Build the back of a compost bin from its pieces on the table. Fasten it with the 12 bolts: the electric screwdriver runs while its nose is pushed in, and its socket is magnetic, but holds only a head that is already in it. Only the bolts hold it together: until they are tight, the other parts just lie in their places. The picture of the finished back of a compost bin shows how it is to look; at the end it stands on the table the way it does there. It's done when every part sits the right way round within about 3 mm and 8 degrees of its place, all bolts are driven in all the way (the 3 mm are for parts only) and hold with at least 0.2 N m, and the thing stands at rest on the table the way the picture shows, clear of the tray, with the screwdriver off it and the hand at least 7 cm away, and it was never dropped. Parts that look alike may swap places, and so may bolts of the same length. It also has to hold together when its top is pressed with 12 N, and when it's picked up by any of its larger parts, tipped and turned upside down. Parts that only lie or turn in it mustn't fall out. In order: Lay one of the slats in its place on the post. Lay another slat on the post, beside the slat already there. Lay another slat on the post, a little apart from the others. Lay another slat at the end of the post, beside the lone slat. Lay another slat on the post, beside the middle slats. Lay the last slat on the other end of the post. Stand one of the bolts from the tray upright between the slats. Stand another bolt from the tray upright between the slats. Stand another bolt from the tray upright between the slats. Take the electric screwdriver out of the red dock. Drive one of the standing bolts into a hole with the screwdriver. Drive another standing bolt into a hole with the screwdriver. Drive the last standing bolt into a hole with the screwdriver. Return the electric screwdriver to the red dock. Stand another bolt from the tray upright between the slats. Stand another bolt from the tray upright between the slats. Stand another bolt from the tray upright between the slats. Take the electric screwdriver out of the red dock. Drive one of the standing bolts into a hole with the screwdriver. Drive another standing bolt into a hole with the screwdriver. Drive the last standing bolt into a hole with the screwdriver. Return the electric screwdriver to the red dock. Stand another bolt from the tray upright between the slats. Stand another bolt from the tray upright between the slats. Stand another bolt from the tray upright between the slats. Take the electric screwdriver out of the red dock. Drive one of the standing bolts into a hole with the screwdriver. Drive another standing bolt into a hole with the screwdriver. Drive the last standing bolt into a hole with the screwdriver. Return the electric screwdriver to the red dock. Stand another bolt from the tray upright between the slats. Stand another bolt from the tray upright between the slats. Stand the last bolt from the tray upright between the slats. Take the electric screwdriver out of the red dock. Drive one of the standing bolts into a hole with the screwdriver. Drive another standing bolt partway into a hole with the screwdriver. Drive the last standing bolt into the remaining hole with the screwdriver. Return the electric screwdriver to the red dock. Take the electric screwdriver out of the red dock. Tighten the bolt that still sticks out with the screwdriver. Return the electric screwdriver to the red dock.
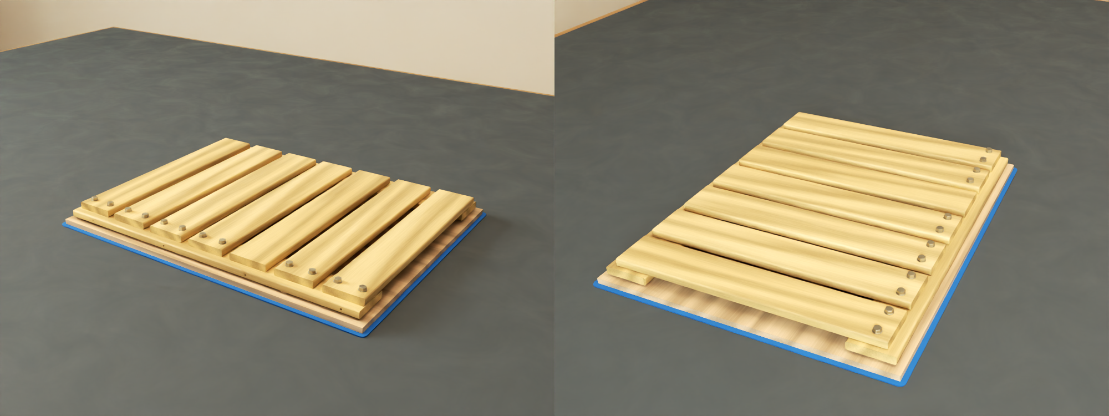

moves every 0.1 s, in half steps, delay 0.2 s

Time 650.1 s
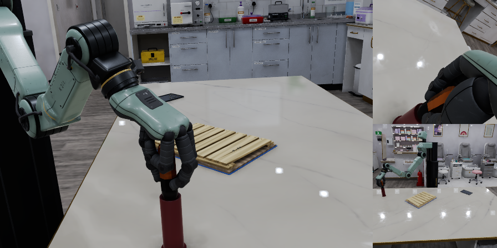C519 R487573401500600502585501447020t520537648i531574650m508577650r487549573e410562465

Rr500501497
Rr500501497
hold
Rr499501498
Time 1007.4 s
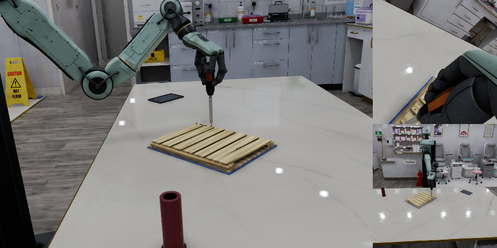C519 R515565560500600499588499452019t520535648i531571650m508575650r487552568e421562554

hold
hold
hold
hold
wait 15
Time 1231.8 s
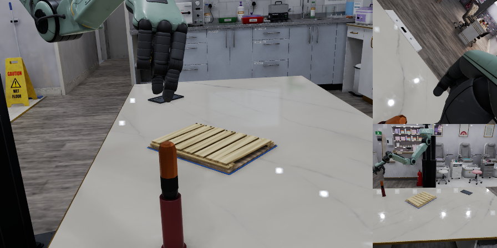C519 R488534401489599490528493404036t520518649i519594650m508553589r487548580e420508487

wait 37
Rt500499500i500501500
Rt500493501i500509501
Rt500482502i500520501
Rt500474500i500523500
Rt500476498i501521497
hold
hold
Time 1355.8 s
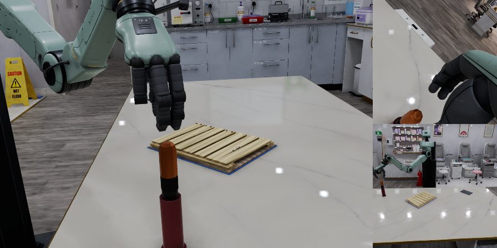C519 R488545400501600502527502404056t519518649i531594650m508593650r487548579e425538476

hold
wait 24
R501508502498494501500
R502524503497482502500
R504536505497476502500
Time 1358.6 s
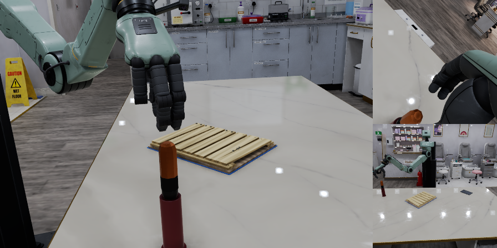C519 R488545400501600501528501404056t519518649i531594650m508593650r487548579e424539476

R502540503497476500500
R502540503499482498500
R501538502500488500500
R501536502498492501500
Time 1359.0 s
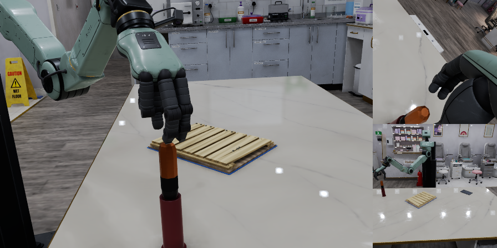C519 R488553401500600499544499410056t519518649i531594650m508593650r487548579e420545478

R501538502
R500538500
R499538498
R499538498
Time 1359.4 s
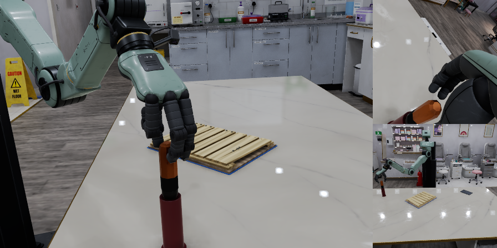C519 R489561402499600499548499412056t519518649i531594650m508593650r487548579e418549480

R500536500
R500532500
R499530498
R499520498
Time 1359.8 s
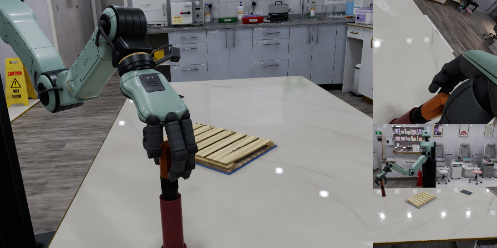C519 R488570401499600499548499412056t519518649i531594650m508593650r487548579e417552481

hold
R500502500
hold
R501500502
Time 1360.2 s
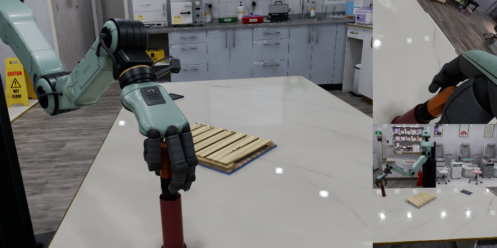C519 R488573401499600499548499412056t519518649i531594650m508593650r487548579e416553482

R501500502
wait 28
R499500498
R498500497
hold
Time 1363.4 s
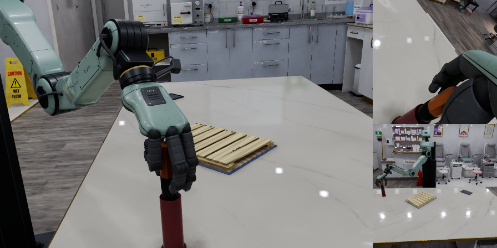C519 R488573401499600499548499412056t519518649i531594650m508593650r487548579e416553482

hold
R500500500
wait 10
Rt500503500i500499500m500499500
Rt500507500i500495500m500495500
hold
Rt500505500i500495500m500495500
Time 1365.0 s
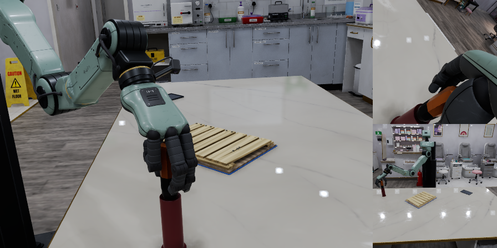C519 R488574401499600499548499412052t519521649i531592650m508592650r487548579e416553482

Rt500504500i500495500m500495500
Rt500504500i500495500m500495500
Rt500504500i500495500m500495500
Rt500504500i500495500m500495500
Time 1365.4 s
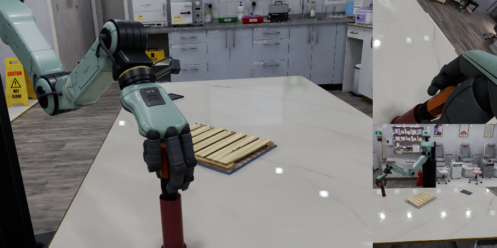C519 R488574401499600499548499412039t519527649i531586650m508585650r487548579e416553482

Rt500504500i500495500m500495500
Rt500504500i500495500m500495500
Rt500505500i500495500m500495500
Rt500505500i500495500m500495500
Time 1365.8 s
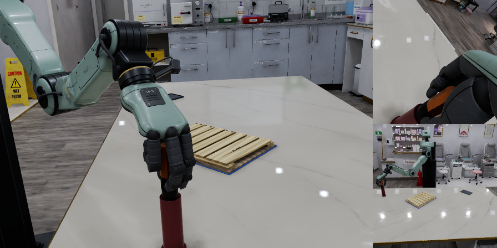C519 R488574401499600499548499412029t519532649i531579650m508579650r487548579e416553482

Rt500500499i500495500m500499500
Rt500499500i500494500
Rt501515496i499494498m500493497r500500499
R498500501t503531490i498488495m499486494r500500497
